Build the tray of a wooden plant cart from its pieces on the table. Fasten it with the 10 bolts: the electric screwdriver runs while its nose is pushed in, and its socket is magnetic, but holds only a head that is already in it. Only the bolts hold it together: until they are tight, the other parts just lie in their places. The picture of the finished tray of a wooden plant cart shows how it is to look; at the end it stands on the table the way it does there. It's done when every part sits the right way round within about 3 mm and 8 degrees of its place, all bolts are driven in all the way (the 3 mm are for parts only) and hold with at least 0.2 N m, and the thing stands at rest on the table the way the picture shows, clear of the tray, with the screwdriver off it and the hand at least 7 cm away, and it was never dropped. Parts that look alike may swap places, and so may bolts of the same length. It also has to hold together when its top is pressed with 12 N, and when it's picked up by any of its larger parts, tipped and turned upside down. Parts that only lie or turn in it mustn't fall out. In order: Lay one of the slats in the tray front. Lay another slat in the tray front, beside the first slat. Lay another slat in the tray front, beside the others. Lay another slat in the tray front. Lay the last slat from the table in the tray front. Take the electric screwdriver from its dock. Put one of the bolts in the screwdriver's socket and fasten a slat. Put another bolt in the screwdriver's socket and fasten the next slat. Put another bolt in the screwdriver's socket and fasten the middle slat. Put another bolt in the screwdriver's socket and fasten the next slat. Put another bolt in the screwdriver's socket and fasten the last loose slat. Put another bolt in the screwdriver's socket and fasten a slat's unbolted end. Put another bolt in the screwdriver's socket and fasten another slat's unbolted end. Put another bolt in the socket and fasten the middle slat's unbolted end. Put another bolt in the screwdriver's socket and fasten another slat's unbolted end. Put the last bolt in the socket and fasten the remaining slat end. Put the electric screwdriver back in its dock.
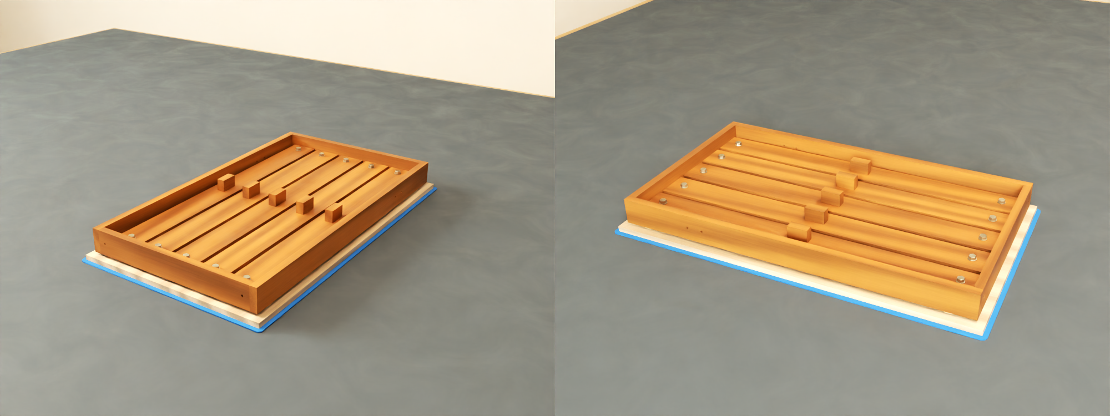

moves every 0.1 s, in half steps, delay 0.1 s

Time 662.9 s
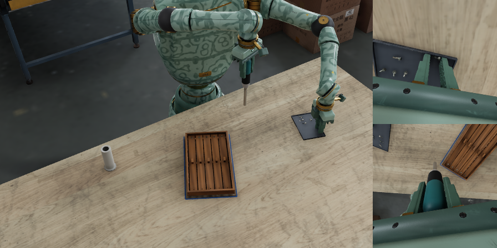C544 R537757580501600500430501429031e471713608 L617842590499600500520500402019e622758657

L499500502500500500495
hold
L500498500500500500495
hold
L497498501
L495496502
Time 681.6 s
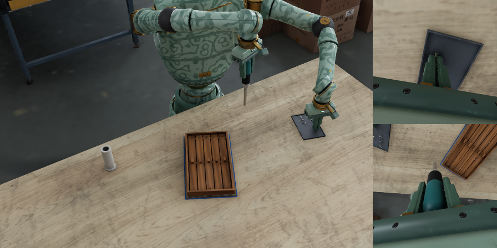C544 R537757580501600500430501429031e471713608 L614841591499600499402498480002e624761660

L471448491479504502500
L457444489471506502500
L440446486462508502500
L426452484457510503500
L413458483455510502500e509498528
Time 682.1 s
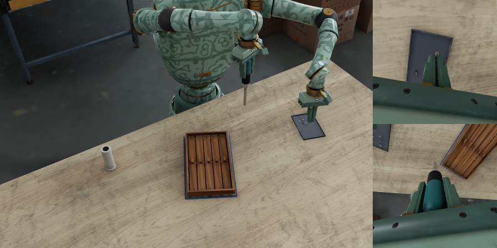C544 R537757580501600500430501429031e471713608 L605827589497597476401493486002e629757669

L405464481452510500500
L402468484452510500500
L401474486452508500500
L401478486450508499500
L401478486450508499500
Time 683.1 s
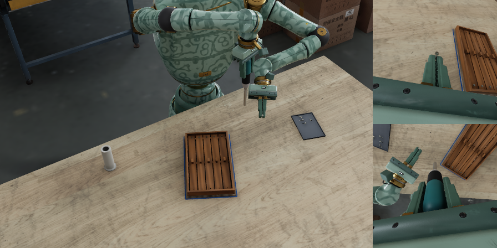C544 R537757580501600500430501429031e471713608 L553811581490542410401494508002e621778665

L441484495469502497500
L458488496477500496500
L474492499488500497500
L489496500495500498500
hold
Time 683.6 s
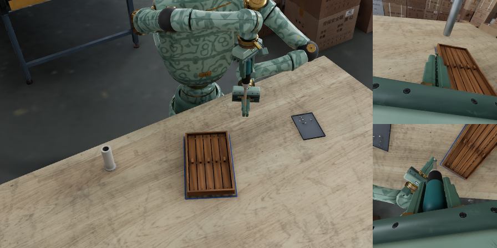C544 R537757580501600500430501429031e471713608 L538807579489518402401499511002e611790659

hold
hold
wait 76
R499498502
R500506500500496500500
R500518500500490500500
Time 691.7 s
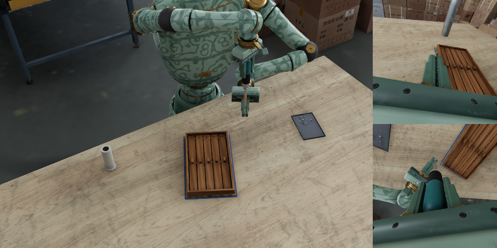C544 R537757580501600500430501429031e471713608 L538807579489517402401499511002e611790659

R501526498500488500500
R501526498500488500500
R501522498500490500500
R500514500
R497506501 L499498502
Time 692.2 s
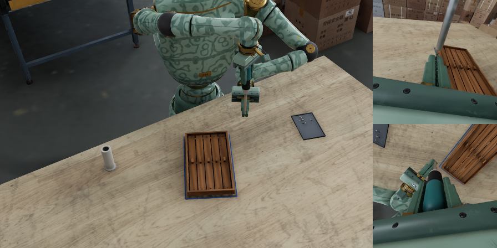C544 R538764579501600501437501422031e471717606 L538807579489517402401499511002e611790659

R497504501500498500500
R499502502500490500500
R499500502500482500500
R499500502500478500500
R499498502500480500500
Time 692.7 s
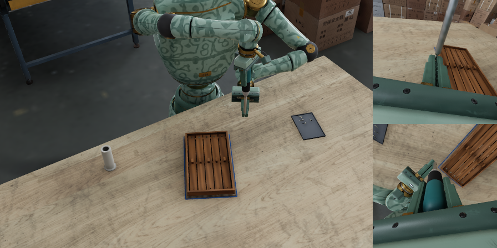C544 R538765579501600500444501417031e470717605 L538807579489517402401499511002e611790659

R499498502500494500500
R499496502500508500500
R499496502500510500500
hold
hold
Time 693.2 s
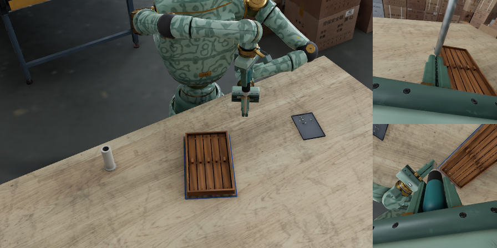C544 R538766579501600500447501415031e470717605 L538807579489517402401499511002e611790659

hold
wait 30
L499500502500500500515
L499500502500500500506
L499498502500500500495
hold
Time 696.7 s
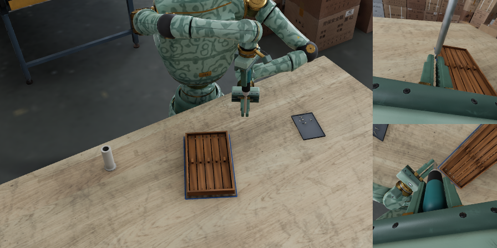C544 R538765579501600501447501416031e470717605 L538807579489517402401499511007e611790659

R499496502 L500498500500500500496
R499490502
R499482502
R499476502
R499474502
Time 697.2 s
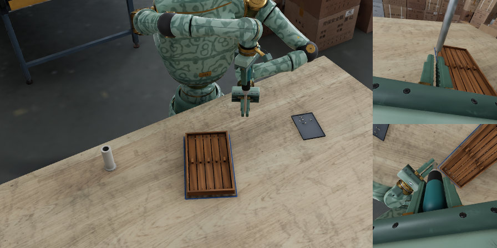C544 R538763579501600501447501415031e470717606 L538807579489517402401499511006e611790659

R499476502
R499484502
R500492500
hold
hold
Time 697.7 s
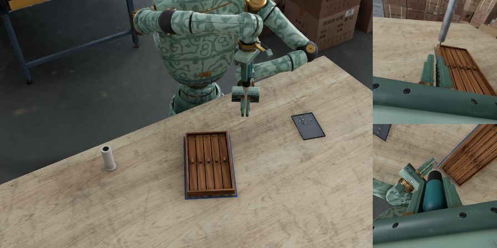C544 R538759579501600501447501415031e471715608 L538807579489517402401499511006e611790659

hold
hold
hold
hold
hold
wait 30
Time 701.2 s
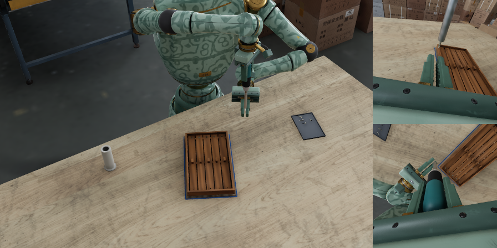C544 R538759579501600501447501415031e471715608 L538807579489517402401499511006e611790659

hold
hold
hold
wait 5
R497496501 L500498504
R487500499 L500500511503500499500
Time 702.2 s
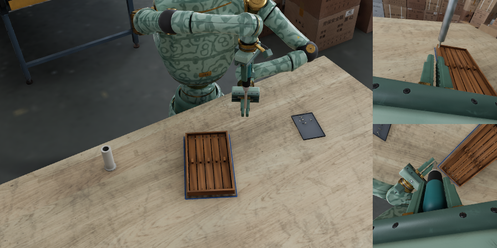C544 R538759579501600501447501415031e471715608 L538807579489517402401499511006e611790659

R476502496 L500500520509500500500
R457506489 L501502527521500498500
R440512482500502500500 L502504529532500497500e510478493
R425516477 L500508535551500494500
R414520477 L498510539567500493500
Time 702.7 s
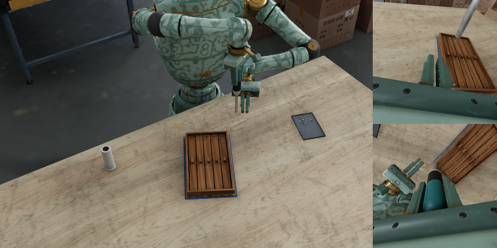C544 R527762576501600500446501416031e461714603 L538808586490537408401499511006e613788659

R412520476500502500500 L496510538573500493500
R414520477 L497506536576500492500e482436437
R411520478502502501500 L497506536581500490500
R403520476 L498502539584500489500
R400520473499502502500 L496496538576500492500
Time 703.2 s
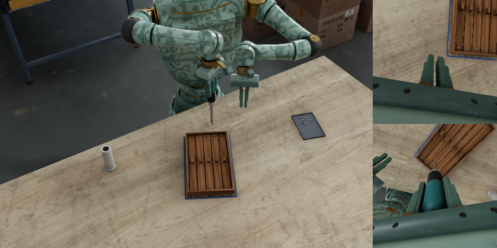C544 R502769569501600500445501417031e438716598 L538810596494589454401499511006e610773646

R402522474 L496494533564500494500
R404520474502502501500 L499494526551498494500
R407520473502504501500 L499494517535498496500
R405520473 L500496511519500497500
R404518474
